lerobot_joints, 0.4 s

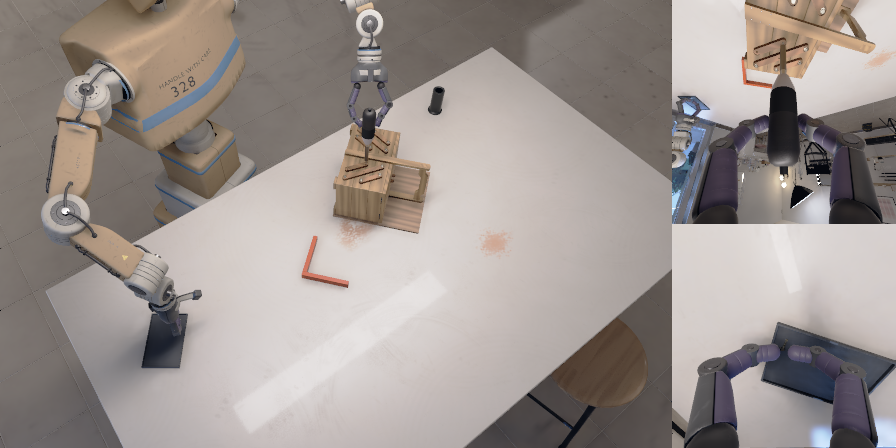R joints 71 62 -94 73 -70 3 145, 336 -490 777, -9 9 -99, 71 -69 -13, 8, tips 0 -12 130, 0 12 130. L joints 112 27 -99 77 -56 19 5, 553 115 1093, 33 -50 -80, 83 56 -1, 28, tips 0 22 145, 0 -23 146. Torso joints 508. Base. Camera 996 -780 2135, -28 47 -84, 85 52 0
{"right_j1.pos": 70.9, "right_j2.pos": 61.9, "right_j3.pos": -94.2, "right_j4.pos": 73.1, "right_j5.pos": -70.2, "right_j6.pos": 3.5, "right_j7.pos": 144.9, "right_grip.pos": 6, "right_thumb_x.pos": 0.0, "right_thumb_y.pos": -12.3, "right_thumb_z.pos": 129.8, "right_index_x.pos": 0.0, "right_index_y.pos": 11.9, "right_index_z.pos": 130.3, "left_j1.pos": 111.6, "left_j2.pos": 27.0, "left_j3.pos": -98.9, "left_j4.pos": 77.4, "left_j5.pos": -55.9, "left_j6.pos": 18.6, "left_j7.pos": 5.2, "left_grip.pos": 22, "left_thumb_x.pos": 0.0, "left_thumb_y.pos": 22.0, "left_thumb_z.pos": 145.2, "left_index_x.pos": 0.0, "left_index_y.pos": -22.6, "left_index_z.pos": 146.1, "t1.pos": 508.4, "forward.pos": 0.0, "left.pos": 0.0, "turn_left.pos": 0.0}

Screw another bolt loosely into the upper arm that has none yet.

{"right_j1.pos": 70.9, "right_j2.pos": 61.8, "right_j3.pos": -94.2, "right_j4.pos": 73.0, "right_j5.pos": -70.2, "right_j6.pos": 3.5, "right_j7.pos": 144.9, "right_grip.pos": 6, "right_thumb_x.pos": 0.0, "right_thumb_y.pos": -12.8, "right_thumb_z.pos": 129.9, "right_index_x.pos": 0.0, "right_index_y.pos": 12.0, "right_index_z.pos": 130.2, "left_j1.pos": 111.1, "left_j2.pos": 27.0, "left_j3.pos": -98.9, "left_j4.pos": 77.5, "left_j5.pos": -55.6, "left_j6.pos": 18.3, "left_j7.pos": 5.1, "left_grip.pos": 10, "left_thumb_x.pos": 0.0, "left_thumb_y.pos": -5.1, "left_thumb_z.pos": 133.1, "left_index_x.pos": 0.0, "left_index_y.pos": 18.3, "left_index_z.pos": 124.1, "t1.pos": 508.4, "forward.pos": 0.0, "left.pos": -0.1, "turn_left.pos": 0.0}
